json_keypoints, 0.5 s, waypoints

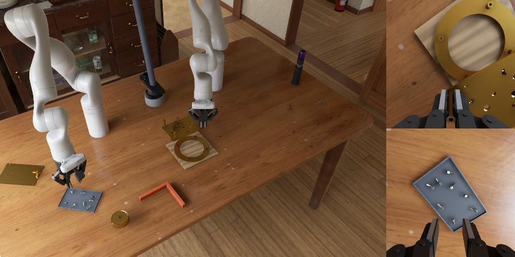R 391 -538 122, 0 0 -100, 23 -97 0, 30. L 375 50 117, 0 1 -100, -55 -84 -1, 9. Camera 1343 -610 1194, -61 39 -69, 53 85 0
{"right": {"points": [390.7, -538.3, 241.6, 384.9, -513.7, 121.7, 396.5, -562.7, 121.6]}, "left": {"points": [374.2, 48.5, 237.4, 367.0, 37.9, 117.3, 382.5, 61.8, 117.6]}}

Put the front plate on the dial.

{"right": {"points": [390.5, -538.3, 242.0, 384.8, -513.6, 122.0, 396.4, -562.6, 122.0]}, "left": {"points": [435.8, 52.9, 215.0, 428.6, 42.3, 95.2, 439.4, 59.4, 94.8]}}
